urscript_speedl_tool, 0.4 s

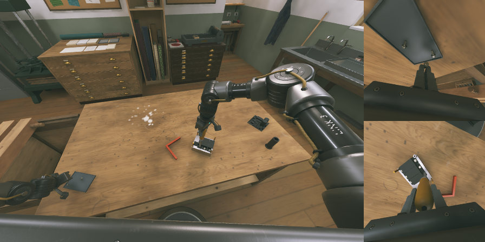R 124 582 427, -1 100 1, -69 0 -72, 34. L -676 755 216, -34 85 41, -78 -1 -63, 4. Base. Camera 804, 0 75 66, 100 0 0

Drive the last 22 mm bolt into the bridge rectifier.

speedl(in_tool([0.000, -0.001, 0.002, 0.00, 0.00, 0.00]), a=5) # right
rq_move(255) # right
speedl(in_tool([0.043, -0.138, -0.071, 0.25, 0.07, 1.10]), a=5) # left
rq_move(255) # left
set_base([0.000, 0.000, 0.000])
